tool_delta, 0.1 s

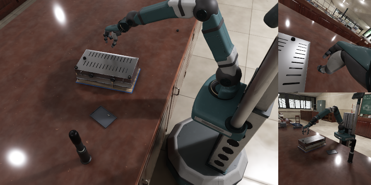R -173 817 1025, -23 97 -8, -74 -12 66, 19, tips 15 23 124, 15 71 125, 6 43 74. Base. Camera 944, -1 78 63, 100 1 0

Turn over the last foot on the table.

R449486496494507516481t503533489i505468488m500500498 B500500500
